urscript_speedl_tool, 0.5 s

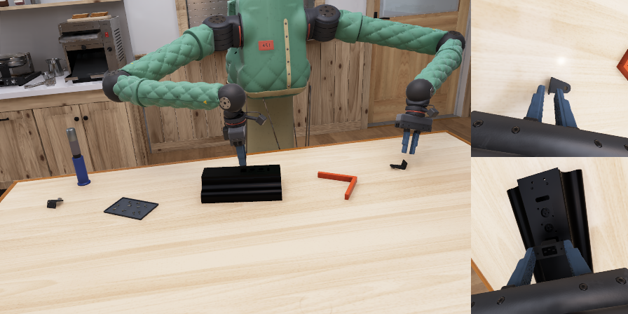R -17 517 1193, 9 99 8, -5 8 -100, 48. L 564 574 1285, -23 91 -34, -97 -24 2, 17. Base. Camera 635, -3 39 92, 100 8 0

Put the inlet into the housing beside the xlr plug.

speedl(in_tool([-0.001, 0.002, 0.010, 0.00, 0.00, -0.01]), a=5) # right
rq_move(167) # right
speedl(in_tool([0.000, 0.000, 0.001, 0.00, 0.00, 0.00]), a=5) # left
rq_move(215) # left
set_base([0.000, 0.000, 0.000])
